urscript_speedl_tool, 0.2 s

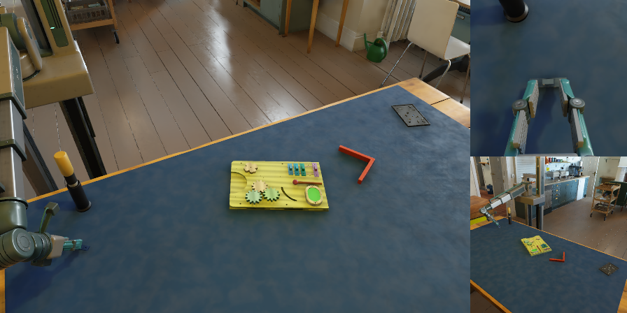R -457 825 550, 11 80 59, 99 0 -17, 29. Base. Camera 872, 0 67 74, 100 0 0

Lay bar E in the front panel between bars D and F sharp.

speedl(in_tool([0.000, -0.004, 0.063, -0.02, 0.00, 0.03]), a=5)
rq_move(178)
set_base([0.000, 0.000, 0.00])
